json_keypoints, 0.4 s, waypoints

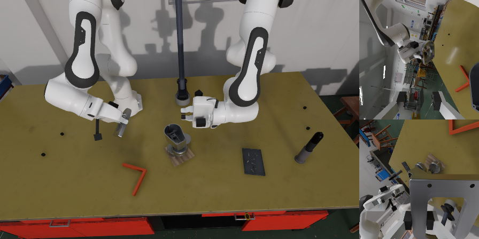R 441 -249 304, 0 77 -64, -55 -53 -64, 21. L 437 0 327, 0 -100 0, -26 0 -97, 38. Camera 969 -6 884, -67 -2 -74, 2 100 -4
{"right": {"points": [440.6, -341.0, 380.9, 452.2, -238.2, 316.8, 429.9, -259.9, 290.8]}, "left": {"points": [437.1, 120.2, 326.6, 429.7, 0.2, 298.3, 444.9, 0.2, 354.7]}}

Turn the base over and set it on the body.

{"right": {"points": [447.9, -264.8, 390.5, 451.8, -146.0, 371.0, 444.5, -150.4, 352.9]}, "left": {"points": [437.1, 120.3, 326.7, 429.8, 0.3, 298.3, 445.0, 0.3, 354.8]}}
